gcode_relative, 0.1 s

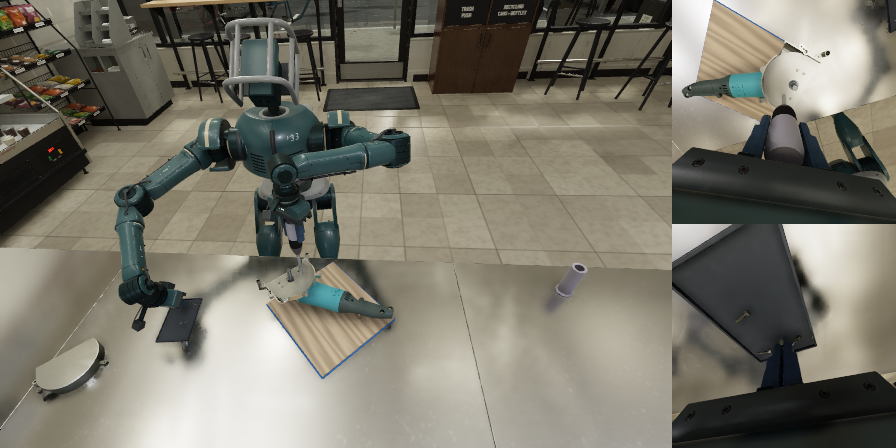R 475 -319 783, -41 7 -91, -17 -99 0, 2. L 431 70 1013, 1 0 -100, -63 -77 0, 38. Base. Camera 1075 203 1618, -75 -2 -67, 2 100 -6

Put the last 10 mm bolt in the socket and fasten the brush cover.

T1 G91 G1 X-0.2 Y2.0 Z9.1 A1.4 B-0.7 C1.0 S2.9
T2 G91 G1 X0.7 Y-0.4 Z-2.0 A0.0 B0.0 C0.0 S0.1
